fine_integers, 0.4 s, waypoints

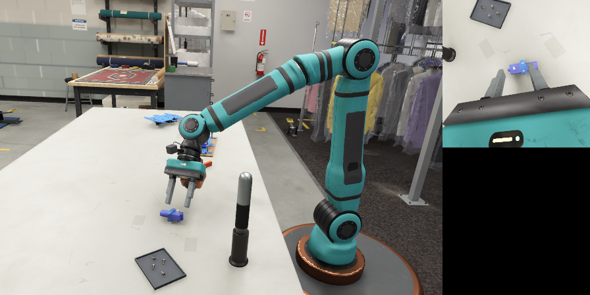R 665 149 57, 24 55 -80, 89 -46 -5, 49. Base. Camera 689 991 534, -16 -93 -34, -99 15 5
66522,14920,5680,-22942,-13698,-7238,4929,0,0,0

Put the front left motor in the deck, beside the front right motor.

66690,14992,3628,-23138,-13362,-7234,4929,1,0,0
